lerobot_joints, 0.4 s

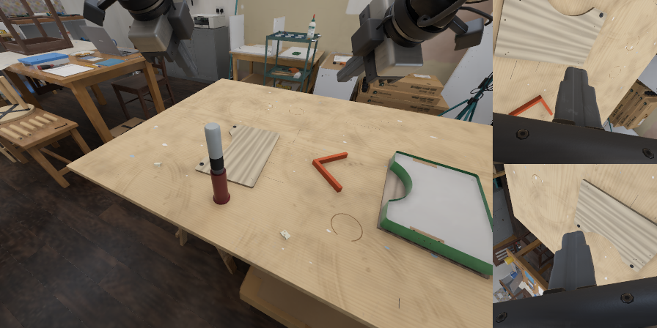R joints 120 49 -95 109 -99 69 144, 527 -157 311, 68 18 -72, -71 -12 -70, 0. L joints 124 41 -101 96 -84 74 139, 532 151 313, 52 -14 -84, 84 -10 54, 0. Torso joints 308. Base. Head 4 42. Camera 123 7 428, 74 5 -67, 7 -100 0
{"right_j1.pos": 119.6, "right_j2.pos": 49.1, "right_j3.pos": -95.5, "right_j4.pos": 109.0, "right_j5.pos": -98.7, "right_j6.pos": 68.8, "right_j7.pos": 143.6, "right_grip.pos": 0, "left_j1.pos": 124.4, "left_j2.pos": 40.8, "left_j3.pos": -100.5, "left_j4.pos": 96.4, "left_j5.pos": -84.1, "left_j6.pos": 74.4, "left_j7.pos": 138.7, "left_grip.pos": 0, "t1.pos": 308.1, "forward.pos": 0.0, "left.pos": 0.0, "turn_left.pos": 0.0, "pan.pos": 4.0, "tilt.pos": 42.0}

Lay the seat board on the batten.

{"right_j1.pos": 120.1, "right_j2.pos": 52.1, "right_j3.pos": -95.2, "right_j4.pos": 110.9, "right_j5.pos": -99.3, "right_j6.pos": 70.8, "right_j7.pos": 144.7, "right_grip.pos": 0, "left_j1.pos": 122.9, "left_j2.pos": 37.6, "left_j3.pos": -99.5, "left_j4.pos": 93.8, "left_j5.pos": -83.5, "left_j6.pos": 73.5, "left_j7.pos": 136.9, "left_grip.pos": 0, "t1.pos": 308.1, "forward.pos": 0.0, "left.pos": -0.1, "turn_left.pos": -5.9, "pan.pos": 3.8, "tilt.pos": 42.0}
